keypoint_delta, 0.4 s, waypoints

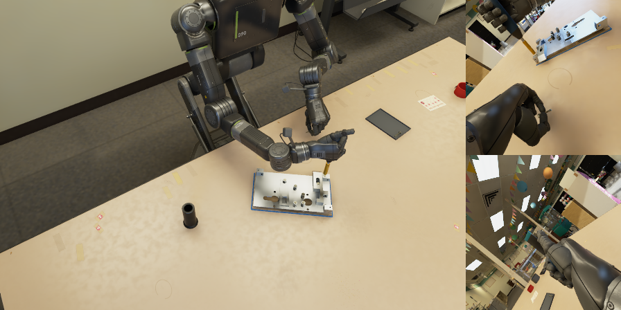R 350 839 803, 69 -12 72, 70 -16 -70, 0, tips 67 94 79, 21 34 70, 5 29 66, -11 26 61, -27 39 74. L 298 1038 980, 0 100 0, -30 0 95, 0, tips 18 -39 106, 19 -53 108, 7 -43 69, -10 -41 61, -21 -40 55. Base. Camera 1057, 0 77 64, 100 0 0

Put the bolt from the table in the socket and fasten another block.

R501500499499500501499499501t498501501i500501496m500503493r500502494l500500497 L503496500502500500502500500t500499500i500502499m500500500r500500500l500500500 B500500500
